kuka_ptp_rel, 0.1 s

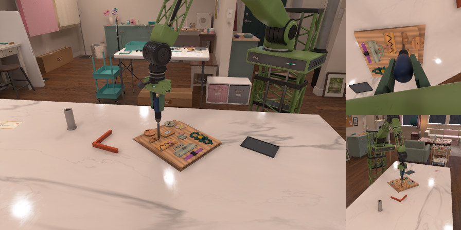R joints 7 55 95 1 28 -18, 917 -111 170, 2 0 -100, 17 -99 0, 34. Torso joints 816. Base. Camera 1478 572 593, -62 -64 -45, -72 69 0

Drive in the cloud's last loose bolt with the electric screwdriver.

GRIP(23.7)
